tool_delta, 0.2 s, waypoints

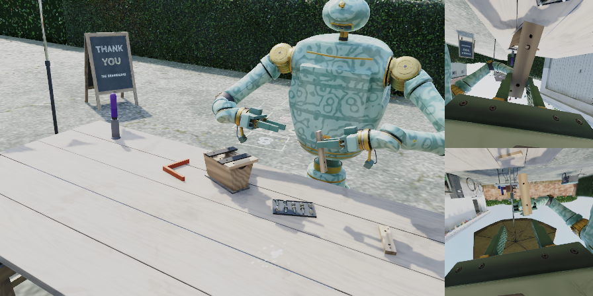R 210 418 1236, 85 7 -52, 51 17 85, 54. L 352 448 1181, -81 31 49, -54 -10 -83, 30. Base. Camera 692, 2 38 93, 100 -4 0

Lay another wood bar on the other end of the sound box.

R503496526500493500500 L441529536496467508490 B500500500
